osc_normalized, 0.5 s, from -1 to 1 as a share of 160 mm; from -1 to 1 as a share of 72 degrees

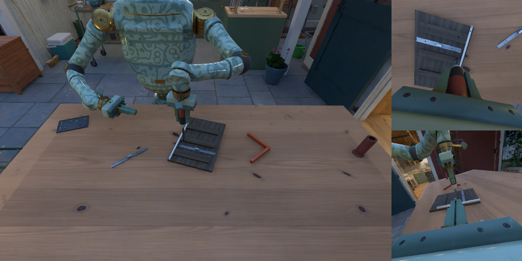R 445 -75 154, 26 96 -10, 96 -27 0, 2. L 492 146 155, 0 0 -100, -27 -96 0, 32. Base. Camera 1119 200 690, -72 0 -69, 0 100 1

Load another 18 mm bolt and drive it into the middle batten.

[0.000, 0.000, 0.000, 0.000, 0.000, 0.000, 1.00, -0.002, 0.002, -0.042, 0.000, 0.000, 0.000, 0.61, 0.000, 0.000, 0.000]
